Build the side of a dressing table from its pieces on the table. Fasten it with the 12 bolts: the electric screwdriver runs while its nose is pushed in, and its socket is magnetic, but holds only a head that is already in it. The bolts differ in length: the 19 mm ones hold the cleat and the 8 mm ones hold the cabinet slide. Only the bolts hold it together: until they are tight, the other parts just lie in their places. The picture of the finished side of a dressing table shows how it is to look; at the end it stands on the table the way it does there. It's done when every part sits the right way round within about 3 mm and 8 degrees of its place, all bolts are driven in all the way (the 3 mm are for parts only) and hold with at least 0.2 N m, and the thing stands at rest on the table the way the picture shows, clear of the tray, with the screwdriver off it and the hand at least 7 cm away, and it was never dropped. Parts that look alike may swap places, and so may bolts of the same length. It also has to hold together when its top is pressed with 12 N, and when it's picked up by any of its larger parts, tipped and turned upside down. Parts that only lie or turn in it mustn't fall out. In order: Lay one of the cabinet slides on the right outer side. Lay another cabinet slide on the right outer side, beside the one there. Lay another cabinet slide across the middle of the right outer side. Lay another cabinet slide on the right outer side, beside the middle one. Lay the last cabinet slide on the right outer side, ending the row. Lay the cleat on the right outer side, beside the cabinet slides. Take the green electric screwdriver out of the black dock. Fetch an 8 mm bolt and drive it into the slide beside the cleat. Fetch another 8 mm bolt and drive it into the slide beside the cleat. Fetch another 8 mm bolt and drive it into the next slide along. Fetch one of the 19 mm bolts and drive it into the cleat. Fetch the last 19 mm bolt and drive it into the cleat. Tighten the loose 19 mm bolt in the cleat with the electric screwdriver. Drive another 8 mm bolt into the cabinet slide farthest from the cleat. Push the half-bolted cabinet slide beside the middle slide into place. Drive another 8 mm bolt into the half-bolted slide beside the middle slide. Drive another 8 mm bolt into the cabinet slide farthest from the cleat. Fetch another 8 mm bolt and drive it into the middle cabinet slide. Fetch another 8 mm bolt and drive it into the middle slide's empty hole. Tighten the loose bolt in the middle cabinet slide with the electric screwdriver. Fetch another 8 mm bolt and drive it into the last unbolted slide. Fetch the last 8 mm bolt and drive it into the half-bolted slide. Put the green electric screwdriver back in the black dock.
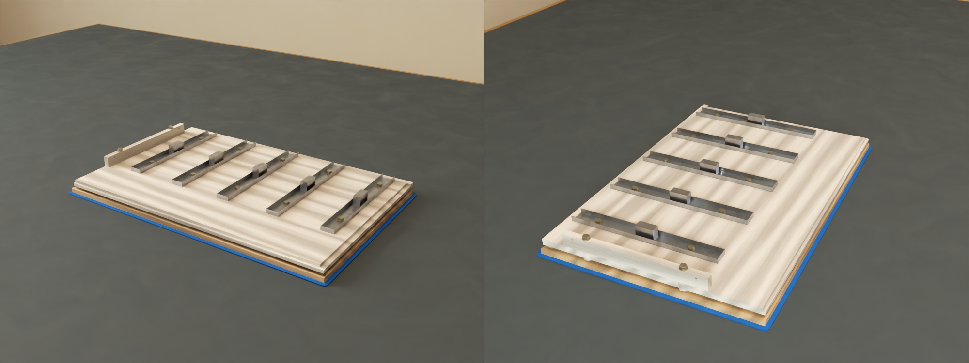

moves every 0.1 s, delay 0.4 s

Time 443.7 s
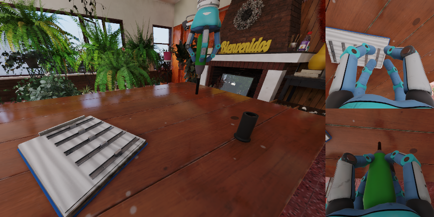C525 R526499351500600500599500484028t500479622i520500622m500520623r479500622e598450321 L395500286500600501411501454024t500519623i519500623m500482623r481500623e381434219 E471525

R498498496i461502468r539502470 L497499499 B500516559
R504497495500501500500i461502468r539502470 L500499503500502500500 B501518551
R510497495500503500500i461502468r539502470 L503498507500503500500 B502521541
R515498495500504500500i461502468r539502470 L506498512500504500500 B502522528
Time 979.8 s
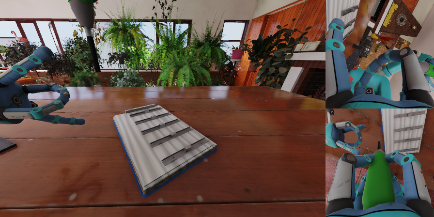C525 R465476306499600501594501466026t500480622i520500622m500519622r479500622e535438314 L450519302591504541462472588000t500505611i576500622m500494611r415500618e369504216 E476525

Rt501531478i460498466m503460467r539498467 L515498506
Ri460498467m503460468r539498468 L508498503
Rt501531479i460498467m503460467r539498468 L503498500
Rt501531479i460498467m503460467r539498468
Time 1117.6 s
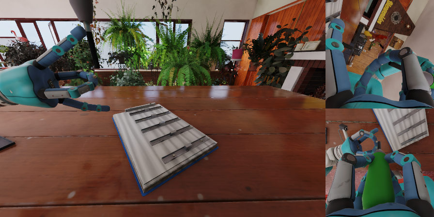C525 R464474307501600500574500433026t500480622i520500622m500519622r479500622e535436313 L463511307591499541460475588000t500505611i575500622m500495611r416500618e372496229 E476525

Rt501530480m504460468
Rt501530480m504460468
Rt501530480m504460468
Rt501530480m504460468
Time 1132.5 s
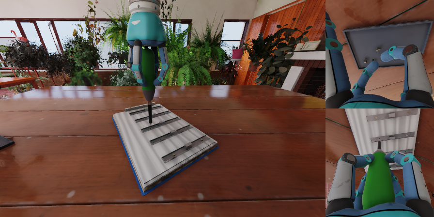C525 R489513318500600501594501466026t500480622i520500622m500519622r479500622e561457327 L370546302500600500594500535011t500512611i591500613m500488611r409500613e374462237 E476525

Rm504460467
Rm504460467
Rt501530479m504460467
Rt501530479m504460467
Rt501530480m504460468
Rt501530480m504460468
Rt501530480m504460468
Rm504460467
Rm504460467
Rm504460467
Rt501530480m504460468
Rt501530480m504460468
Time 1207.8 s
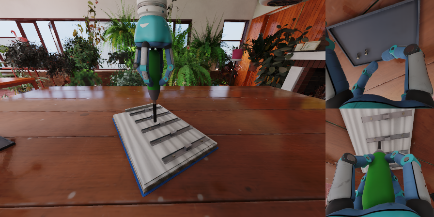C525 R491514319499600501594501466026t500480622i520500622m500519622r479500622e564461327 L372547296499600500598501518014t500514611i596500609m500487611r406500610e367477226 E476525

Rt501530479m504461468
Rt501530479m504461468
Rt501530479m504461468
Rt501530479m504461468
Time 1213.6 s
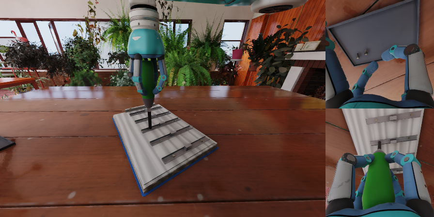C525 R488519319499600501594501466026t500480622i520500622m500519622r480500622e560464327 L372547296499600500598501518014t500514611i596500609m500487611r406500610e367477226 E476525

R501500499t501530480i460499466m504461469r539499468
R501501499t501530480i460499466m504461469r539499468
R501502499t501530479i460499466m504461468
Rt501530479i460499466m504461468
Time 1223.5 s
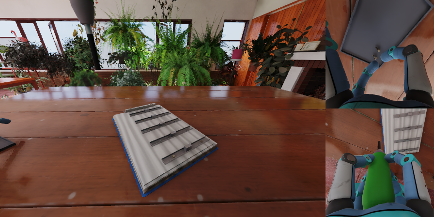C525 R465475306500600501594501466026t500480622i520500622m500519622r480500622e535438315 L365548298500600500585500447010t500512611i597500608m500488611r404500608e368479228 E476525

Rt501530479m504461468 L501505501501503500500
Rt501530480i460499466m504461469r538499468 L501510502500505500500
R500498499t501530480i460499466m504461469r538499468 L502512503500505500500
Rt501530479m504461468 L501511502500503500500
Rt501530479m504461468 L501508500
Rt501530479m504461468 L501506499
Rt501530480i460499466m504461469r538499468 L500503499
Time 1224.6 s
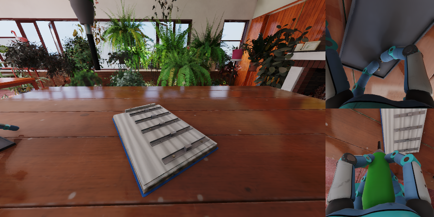C525 R465475306500600501594501466026t500480622i520500622m500519622r480500622e535438314 L365555300500600500581500441010t500512611i597500608m500488611r404500608e370483230 E476525

Rt501530480i460499466m504461469r538499468
Rt501530480i460499466m504461469r538499468 Lt500501501
Rt501530479m504461468
Rt501530480i460499466m504461468r538499468 L500500499m500499501
Rt501530479m504461468
Rt501530479m504461468 L501501499
Rt501530480i460499466m504461469r538499468
Rt501530480i460499466m504461469r538499468
Rt501530480i460499466m504461468r538499468
Rt501530480i460499466m504461468r538499468
Rt501530479m504461468 Lm500498501
Rt501530479m504461468
Rt501530480i460499466m504461469r538499468 Lt500496501m500504501
Rt501530480i460499466m504461468r538499468
Rt501530480i460499466m504461468r538499468 L500502499t500496500m500505500
Rt501530479m504461468 L500502499t500495500m500505500
Rt501530479m504461468 Lm500505500
Rt501530480i460499466m504461469r538499468 Lt500501500m500501500
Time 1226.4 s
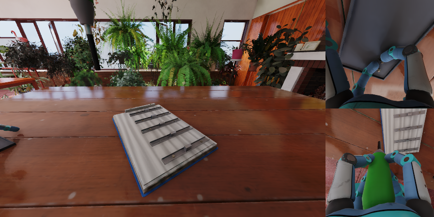C525 R465475306500600501594501466026t500480622i520500622m500519622r480500622e535438315 L365555300500600500581500441009t500511611i597500608m500489611r404500608e370483230 E476525

Rt501530480i460499466m504461468r538499468 Lt500499498i498500501m500503497r502500502
Rt501530480i460499466m504461468r538499468 Li496500504m500504496r505500504
Rt501530479i460499466m504461468r538499468 Lt500497499i495500504r505500504
Rt501530479i460499466m504461468r538499468 Li495500504m500504498r505500504
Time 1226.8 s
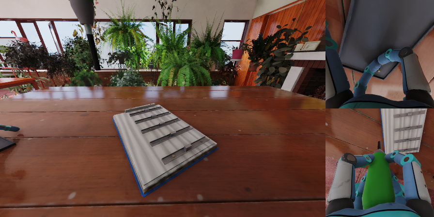C525 R465475306500600501594501466026t500480622i520500622m500519622r480500622e535438315 L365555300500600500581500441000t500505611i597500608m500494611r404500608e370483230 E476525

Rt501530480i460499466m504461468r538499468 L501499499i495500504m500505497r505500504
Rt501530480i460499466m504461468r538499468 L501496499t500497498i495500504m500506496r505500504
Rt501530480i460499466m504461468r538499468 L500491498t500496497i494500504m500507495r506500504
Rt501530479i460499466m504461468r538499468 L498485497m500508494r506500504
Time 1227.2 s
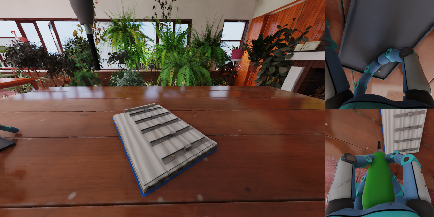C525 R465475306500600501594501466026t500480622i520500622m500519622r480500622e535438315 L365556300500600500581500441000t500506610i593500611m500494610r408500611e370483230 E476525

Rt501530479i460499466m504461468r538499468 L497483495t500495496m500509494r505500503
Rt501530479i460499466m504461468r538499468 L497484495t500494496i495500503m500510493r506500503
Rt501530480i460499466m504461468r538499468 L498487496i495500503r505500503
Rt501530480i460499466m504461468r538499468 Li495500503r505500503
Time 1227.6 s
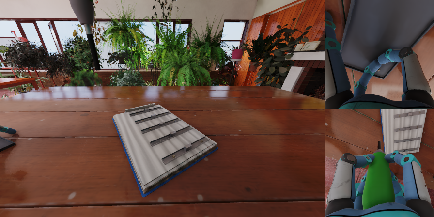C525 R465475306500600501594501466026t500480622i520500622m500519622r480500622e535438314 L365554300500600500581500441000t500505610i587500616m500494610r413500616e370482230 E476525

Rt501530480i460499466m504461468r538499468 L500497499t500494495i496500502r505500502
Rt501530479i460499466m504461468r538499468 Lr503500501
Rt501530479i460499466m504461468r538499468 Li498500501
Rt501530479i460499466m504461468r538499468 Li498500501r501500500
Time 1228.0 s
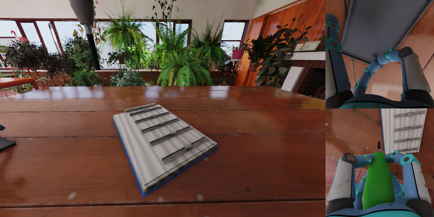C525 R465475306500600501594501466026t500480622i520500622m500519622r480500622e535438314 L364548298500600500581500441000t500505611i582500619m500494611r420500619e368479227 E476525

Rt501530480i460499466m504461468r538499468
Rt501530480i460499466m504461468r538499468
Rt501530479i460499466m504461468r538499468 Li499500500
Rt501530479i460499466m504461468r538499468
Rt501530479i460499466m504461468r538499468 Li499500500
Rt501530480i460499466m504461468r538499468
Rt501530480i460499466m504461468r538499468
Rt501530479i460499466m504461468r538499468
Rt501530479i460499466m504461468r538499468
Rt501530479i460499466m504461468r538499468
Rt501530480i460499466m504461468r538499468
Rt501530480i460499466m504461468r538499468
Rt501530479i460499466m504461468r538499468
Rt501530479i460499466m504461468r538499468
Rt501530479i460499466m504461468r538499468
Rt501530480i460499466m504461468r538499468
Rt501530480i460499466m504461468r538499468
Rt501530479i460499466m504461468r538499468
Rt501530479i460499466m504461468r538499468
Rt501530479i460499466m504461468r538499468
Rt501530480i460499466m504461468r538499468
Rt501530480i460499466m504461468r538499468
Rt501530479i460499466m504461468r538499468
Rt501530479i460499466m504461468r538499468
Rt501530479i460499466m504461468r538499468
Rt501530479m504461468r538499468
Rt501530480i460499466m504461468r538499468
Rt501530480i460499466m504461468r538499468
Rt501530479m504461468r538499468
Rt501530479i460499466m504461468r538499468
Rt501530479i460499466m504461468r538499468
Rt501530479m504461468r538499468 Lm500510492
Rt501530479m504461468r538499468
Rt501530479m504461468r538499468
Rt501530479m504461468r538499468
Rt501530479m504461468r538499468
Rt501530479m504461468r538499468
Rt501530479m504461468r538499468
Rt501530479m504461468r538499468
Rt501530479m504461468r538499468
Rt501530479m504461468r538499468
Rt501530479m504461468r538499468
Rt501530479m504461468r538499468 L501492499
Rt501530479m504461468r538499468 L501482499
Rt501530479m504461468r538499468 L503474499501498499500
Rt501530479m504461468r538499468 L508472499502495497500
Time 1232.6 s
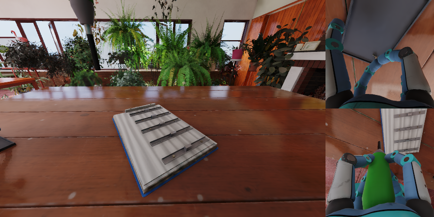C525 R465475306500600501594501466026t500480622i520500622m500519622r480500622e535438314 L364548298500600500581500441000t500505611i575500622m500494611r425500622e368479227 E476525

Rt501530479m504461468r538499468 L516477500503489493500
Rt501530479m504461468r538499468 L523484500503482488500
Rt501530479m504461468r538499468 L527490499503477484500
Rt501530479m504461468r538499468 L529492499502476483500
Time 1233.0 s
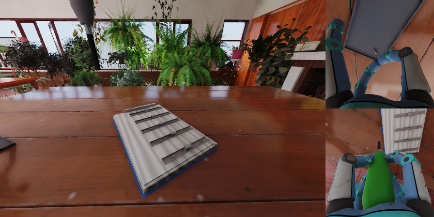C525 R465475306500600501594501466026t500480622i520500622m500519622r480500622e535438314 L364542298501600500582500442000t500505611i575500622m500494611r425500622e367476226 E476525

Rt501530479m504461468r538499468 L530491500501476483500
Rt501530479m504461468r538499468 L530491500500477482500
Rt501530479m504461468r538499468 L530492500499477481500
Rt501530479m504461468r538499468 L531493499497478480500
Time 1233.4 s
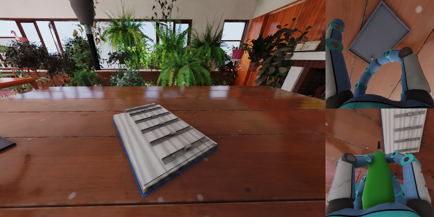C525 R465475306500600501594501466026t500480622i520500622m500519622r480500622e535438314 L374535298516598507592488464000t500505611i575500622m500494611r425500622e365474222 E476525

Rt501530479m504461468r538499468 L531493499496478480500
Rt501530479m504461468r538499468 L531493499494479480500
Rt501530479m504461468r538499468 L531492499493480479500
Rt501530479m504461468r538499468 L531492500493481478500
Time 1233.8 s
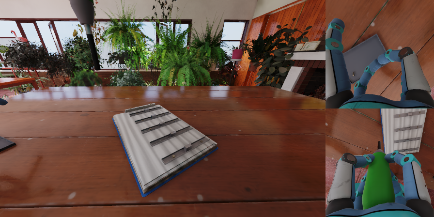C525 R465475306500600501594501466026t500480622i520500622m500519622r480500622e535438314 L388531299537591517593462498000t500505611i575500622m500494611r425500622e364477218 E476525

Rt501530479m504461468r538499468 L530493500492482478500
Rt501530479m504461468r538499468 L531493500490484478500
Rt501530479m504461468r538499468 L531493500489485478500
Rt501530479m504461468r538499468 L531493500489486477500
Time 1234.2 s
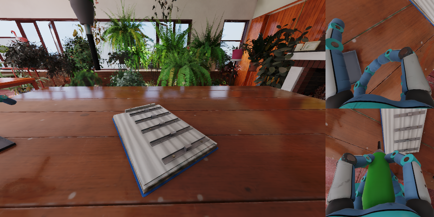C525 R465475306500600501594501466026t500480622i520500622m500519622r480500622e535438315 L402528300557578526572438529000t500505611i575500622m500494611r425500622e363480214 E476525

Rt501530479m504461468r538499468 L531493499488487476500
Rt501530479m504461468r538499468 L531493499487488476500e502513500
Rt501530479m504461468r538499468 L531493500486490477500
Rt501530479m504461468r538499468 L531493500486491476500
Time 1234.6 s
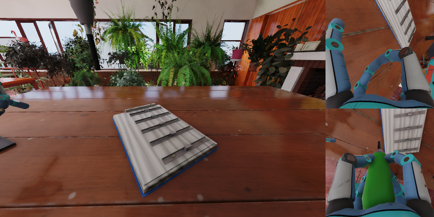C525 R465475306500600501594501466026t500480622i520500622m500519622r480500622e535438315 L416525300573560533538425554000t500505611i575500622m500494611r425500622e363485212 E476525

Rt501530479m504461468r538499468 L531493500486492475500
Rt501530479m504461468r538499468 L531493500485494476500
Rt501530479m504461468r538499468 L531493500485496477500
Rt501530479m504461468r538499468 L530493500485497477500
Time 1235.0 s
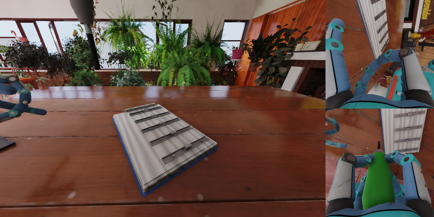C525 R465475306500600501594501466026t500480622i520500622m500519622r480500622e535438314 L429522301584538537499431572000t500505611i575500622m500494611r425500622e364491212 E476525

Rt501530479m504461468r538499468 L528494501488498480500
Rt501530479m504461468r538499468 L526495503492499486500
Rt501530479m504461468r538499468 L525496505495500492500
Rt501530479m504461468r538499468 L525497507
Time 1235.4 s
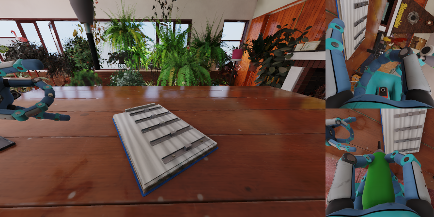C525 R465474306500600501594501466026t500480622i520500622m500519622r480500622e535438314 L443519302591514540470455584000t500505610i575500622m500494611r425500622e367501214 E476525

Rt501530479m504461468r538499468 L523497508
Rt501530479m504461468r538499468 L519498507
Rt501530479m504461468r538499468 L512498504
Rt501530479m504461468r538499468
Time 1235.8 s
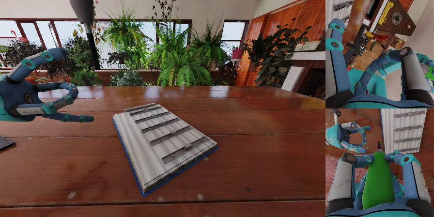C525 R465474306500600501594501466026t500480622i520500622m500519622r480500622e535438314 L455517304591499541460475588000t500505610i575500622m500494611r425500622e372509218 E476525

Rt501530479m504461468r538499468
Rt501530479m504461468r538499468
Rt501530479m504461468r538499468
Rt501530479m504461468r538499468
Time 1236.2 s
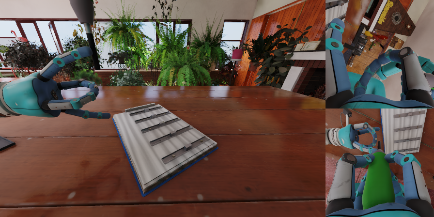C525 R465474306500600501594501466026t500480622i520500622m500519622r480500622e535438314 L463516307591499541460475588000t500505610i575500622m500494611r425500622e376510224 E476525

Rt501530479m504461468r538499468
Rt501530479m504461468r538499468
Rt501530479m504461468r538499468
Rt501530479m504461468r538499468
Rt501530479m504461468r538499468
Rt501530479m504461468r538499468
Rt501530479m504461468r538499468
Rt501530479m504461468r538499468
Rt501530479m504461468r538499468
Rt501530479m504461468r538499468
Rt501530479m504461468r538499468
Rt501530479m504461468r538499468
Rt501530479m504461468r538499468
Rt501530479m504461468r538499468
Rt501530479m504461468r538499468
Rt501530479m504461468r538499468
Rt501530479m504461468r538499468
Rt501530479m504461468r538499468
Rt501530479m504461468r538499468
Rt501530479m504461468r538499468
Rt501530479m504461468r538499468
Rt501530479m504461468r538499468
Rt501530479m504461468r538499468
Rt501530479m504461468r538499468
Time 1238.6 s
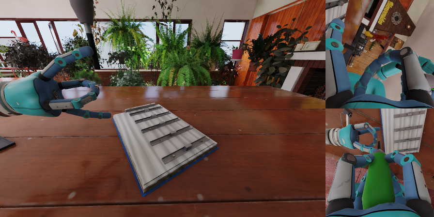C525 R465474306500600501594501466026t500480622i520500622m500519622r480500622e535438314 L463516307591499541460475588000t500505610i575500622m500494611r425500622e376510224 E476525

Rt501530479m504461468r538499468
Rt501530479m504461468r538499468
Rt501530479m504461468r538499468
Rt501530479m504461468r538499468
Rt501530479m504461468r538499468
Rt501530479m504461468r538499468
Rt501530479m504461468r538499468
Rt501530479m504461468r538499468
Rt501530479m504461468r538499468
R501497499500497500500t501530479m504461468r538499468 L501494499
R501497499500494500500t501530479m504461468r538499468 L501489500
R501498499500494500500t501530479m504461468r538499468 L501488500
R500498499500495500500t501530479m504461468r538499468 L501489499
R500497499500497500500t501530479m504461468r538499468 L500492499
Rt501530479m504461468r538499468
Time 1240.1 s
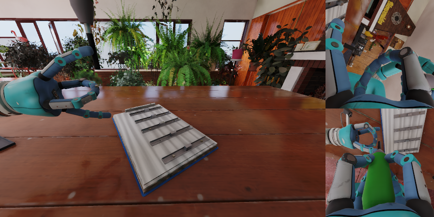C525 R465474306500600501595500468026t500480622i520500622m500519622r480500622e535438314 L463516307591499541460475588000t500505610i575500622m500494611r425500622e376510224 E476525

Rt501530479m504461468r538499468
Rt501530479m504461468r538499468
Rt501530479m504461468r538499468
Rt501530479m504461468r538499468
